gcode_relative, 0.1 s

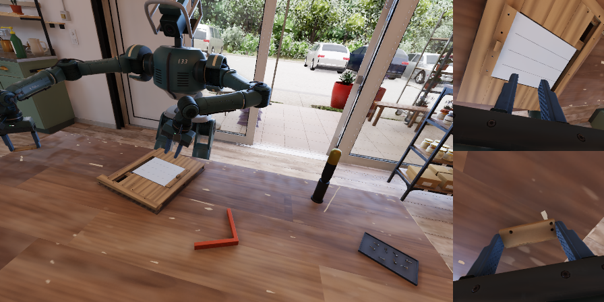R 540 -485 61, 0 0 -100, 66 -75 0, 76. L 469 158 130, -1 -35 -94, 2 -94 35, 31. Base. Camera 1100 490 563, -85 -15 -51, -23 97 8

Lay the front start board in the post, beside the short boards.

T1 G91 G1 X-3.0 Y12.3 Z14.7 A2.2 B0.0 C0.0 S70.0
T2 G91 G1 X-9.1 Y-12.5 Z19.5 A-7.6 B3.2 C4.4 S35.8
